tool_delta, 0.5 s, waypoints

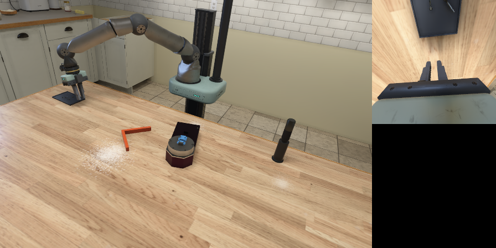R -490 558 1080, 20 97 -13, 52 1 85, 15. Base. Camera 617, 4 53 85, 100 -8 0

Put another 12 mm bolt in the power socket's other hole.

R594504498499526492500 B500500500
